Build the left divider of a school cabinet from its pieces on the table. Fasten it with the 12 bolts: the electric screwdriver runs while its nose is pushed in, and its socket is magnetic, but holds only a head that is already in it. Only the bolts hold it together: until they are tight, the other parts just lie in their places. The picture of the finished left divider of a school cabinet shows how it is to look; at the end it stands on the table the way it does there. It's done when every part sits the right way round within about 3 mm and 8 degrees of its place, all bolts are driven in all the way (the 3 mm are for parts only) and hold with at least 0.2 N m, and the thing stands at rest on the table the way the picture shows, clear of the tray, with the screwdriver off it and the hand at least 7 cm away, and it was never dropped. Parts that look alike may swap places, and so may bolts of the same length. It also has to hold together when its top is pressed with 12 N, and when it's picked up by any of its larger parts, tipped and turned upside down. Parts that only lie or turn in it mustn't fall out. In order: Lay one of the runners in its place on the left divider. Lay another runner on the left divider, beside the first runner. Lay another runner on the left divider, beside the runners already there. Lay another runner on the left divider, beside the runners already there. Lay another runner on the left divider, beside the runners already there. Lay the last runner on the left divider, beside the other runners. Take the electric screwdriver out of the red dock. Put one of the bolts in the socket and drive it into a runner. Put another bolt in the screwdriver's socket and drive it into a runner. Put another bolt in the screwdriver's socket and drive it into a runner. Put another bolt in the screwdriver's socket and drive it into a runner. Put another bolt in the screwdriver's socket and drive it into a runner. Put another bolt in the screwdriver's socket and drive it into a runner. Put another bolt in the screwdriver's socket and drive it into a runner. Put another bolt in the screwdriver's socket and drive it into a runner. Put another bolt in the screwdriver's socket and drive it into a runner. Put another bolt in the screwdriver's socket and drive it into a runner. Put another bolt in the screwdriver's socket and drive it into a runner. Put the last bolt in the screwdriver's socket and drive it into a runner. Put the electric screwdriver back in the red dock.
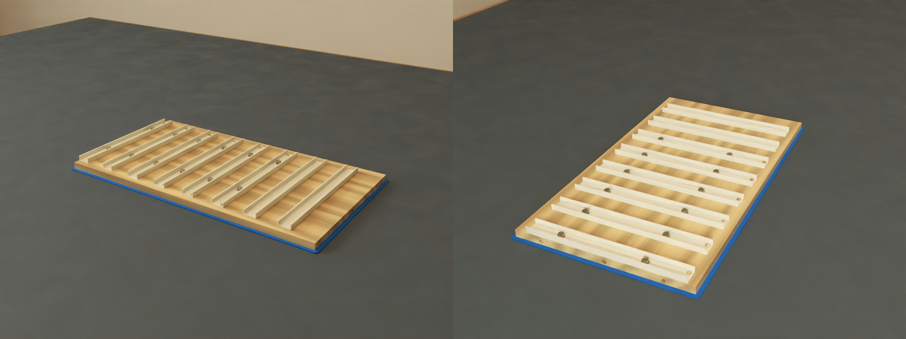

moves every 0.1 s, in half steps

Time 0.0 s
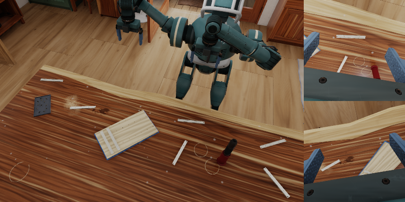C553 R469685491500600500595500468110e474660559 L562686448500600500595500469110e627665433

hold
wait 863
R500496500 L500496500
R500482500e500482500 L500482500e500482500
R500466500e500464500 L500466500e500464500
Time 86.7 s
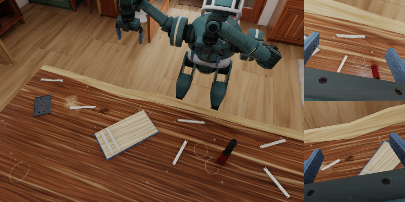C553 R469682491500600500595500468110e474658559 L562683447500600500595500469110e627664434

R500458500e498456501 L500458500e502456499
R500462500e498462501 L500462500e501460497
R500474500 L500474500
R500490500
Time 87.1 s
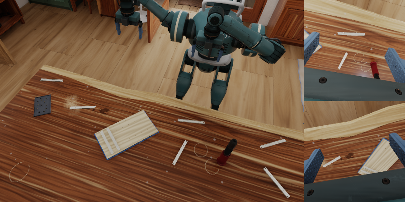C553 R469675491500600500595500468110e474650559 L562676448500600500595500469110e627656433

hold
L500498500
hold
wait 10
R500502500
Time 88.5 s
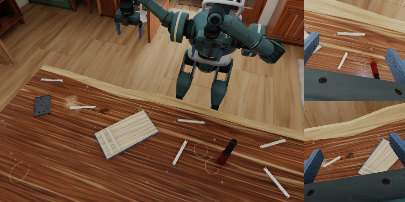C553 R469675491500600500595500468110e474650559 L562676448500600500595500469110e627656434

R497506499497498499500
R495510496495496498500e494506510
R495516494492494497500e496508513
R494520492490492498500
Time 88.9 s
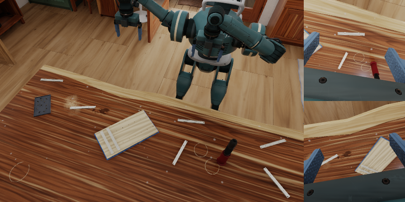C553 R468678490501600495596498471110e473652561 L562676448500600500595500469110e628655433

R493526490487490497500e492524515
R494528488485488497500e493524517
R496532484483484497500e491530518
R498536479480482497500e488536515
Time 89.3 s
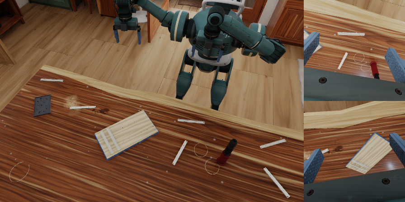C553 R467683487504599486598493480110e471658564 L562676448500600500595500469110e628655433

R500538473479480498500e488540515
R506540468476476497500e486544512
R513542460474474498500e484548508
R521542453470470499500e484552504
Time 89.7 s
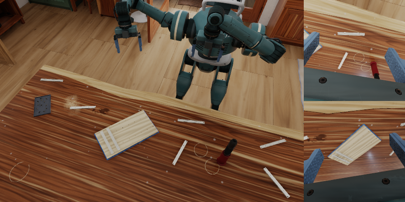C553 R469694479511594467599489503110e468667567 L562676448500600500595500469110e628655433

R533540447469466500500
R543534440465464502500
R555530431462462501500
R559530418460472505500e480554474
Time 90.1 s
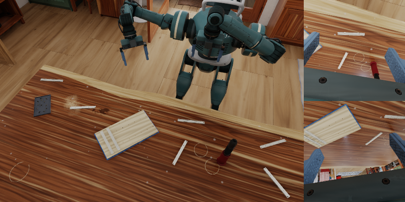C553 R479701465522583448595495532110e464679565 L562676448500600500595500469110e628655433

R539528410464500505500
R520520411468522499500
R510512419470532493500
R514502423465530489500
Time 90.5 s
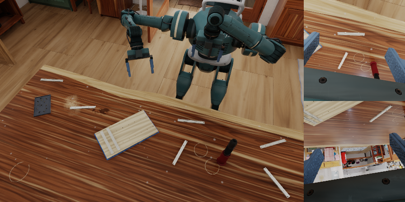C553 R485705446514566426598501519110e460690557 L562676448500600500595500469110e628655433

R528490427460524483500
R541480436457518477500
R557470444457510473500e496546471
R569462455455502469500
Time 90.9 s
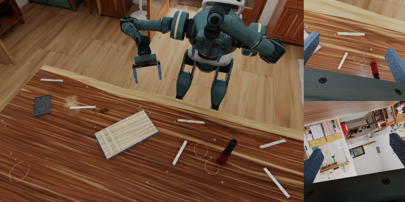C553 R496700433515537408599487511110e459698550 L562676448500600500595500469110e628655433

R578452469454494467500
R567432481448484486500e503528483
R531404491439484529500e499498498
R494382501427490578500
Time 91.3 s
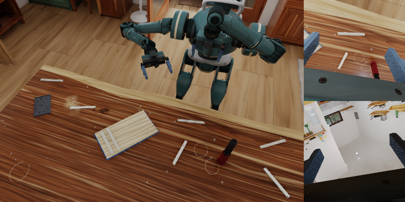C553 R507683429526498403597501526110e459704546 L562676448500600500595500469110e628655433

R478374514423498609500
R481386528424502624500
R494408537431504628500
R522446538438498620500
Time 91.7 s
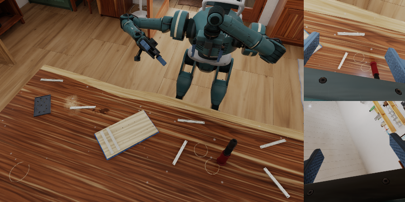C553 R504661436540475412552585500110e459694552 L562676448500600500595500469110e628655433

R568490537446480606500
R610538536456462594500
R631572541463452586500
R627594547466446583500e494518449
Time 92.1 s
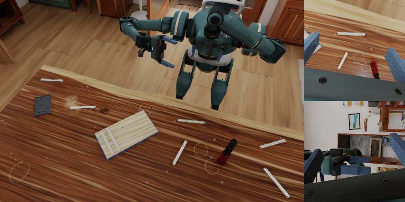C553 R527671444576490436489596473110e458696548 L562676448500600500595500469110e628655433

R608606553469444581500 Le498502501
R589616555471444580500e495504446
R563624553473446579500
R540618551474446576500e500490451
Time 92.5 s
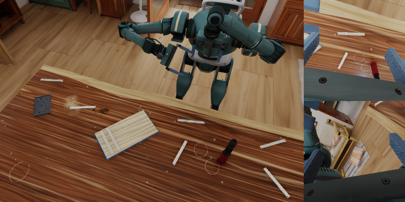C553 R545696456590532470456568441110e458698536 L562676448500600500595500469110e627655433

R519620546478450572500
R499612538480452571500e503488453
R482602530483454567500 Le499504503
R467586524485456564500e503482458 L500500500
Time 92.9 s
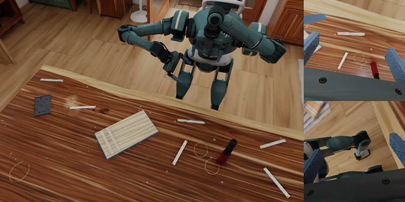C553 R544720463570571491456533417110e458697526 L562676448500600500595500469110e628655433

R456574516489460562500
R449560510489464557500e505474466
R447552507492470551500
R447538502493474548500e506480472
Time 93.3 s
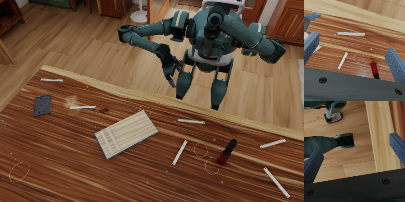C553 R534731465540592499468512406110e459692519 L562676447500600500595500469110e628655433

R450528499495476543500
R453518497497478538500
R460512496497484533500e506484481
R467508497498488528500
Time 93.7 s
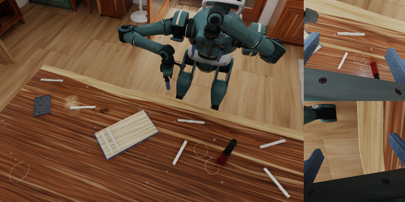C553 R523736464509600499483501401110e461689514 L562676447500600500595500469110e628655433

R472504498499490521500
R480502497498492514500
R489502497498496510500
R496500500500498504500
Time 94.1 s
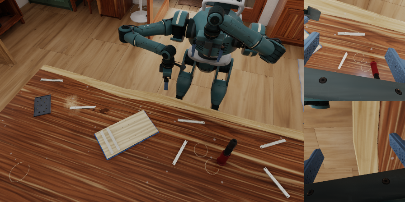C553 R520736464499600499488499401110e461688512 L562676448500600500595500469110e627655433

hold
hold
hold
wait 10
B507504500
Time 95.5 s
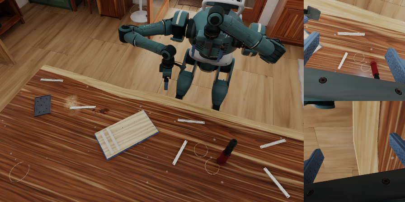C553 R520736464500600499488499401110e461688512 L562676448500600500595500469110e627655433

B518511500
B530519500
B540525500
B546530501
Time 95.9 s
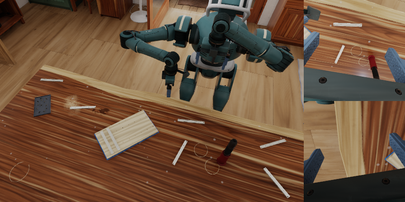C553 R523736451500600499488499401110e465688499 L565676434500600499595500469110e631655420

B549532501
B549531500
B545528500
B537523500
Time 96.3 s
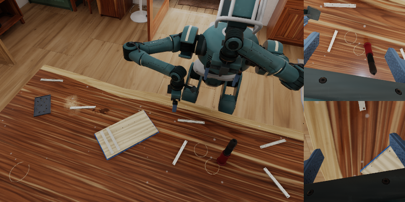C553 R530736424500600499488499401110e471688474 L572676407500600500595500469110e637655396

B527517500
B515509500
hold
hold
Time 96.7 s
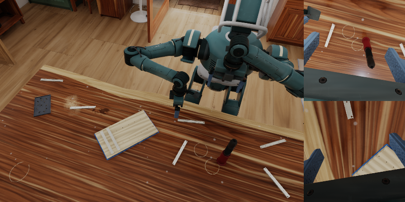C553 R531736417500600499488499401110e473688465 L574676400500600500595500469110e639655387

hold
hold
hold
hold
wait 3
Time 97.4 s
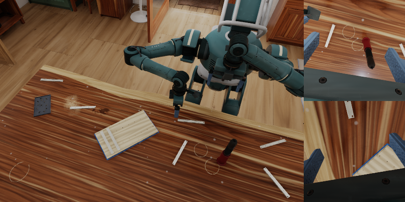C553 R531736418500600499488499401110e473688466 L574676401500600500595500469110e639655387

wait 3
R500500500500500500489
R506506499
R517514498500500500464
R533526499
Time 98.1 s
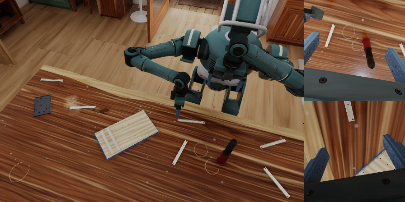C553 R534738417500600499488499401086e473688464 L574676401500600500595500469110e639655387

R549540500500500500460
R561550496500500500464
R571556493500500500460
R568558497
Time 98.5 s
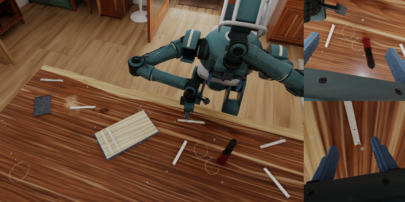C553 R546748416499600499488499401055e479693452 L574676401500600500595500469110e639655387

R556556500
R538548501
R524540499
R511532499
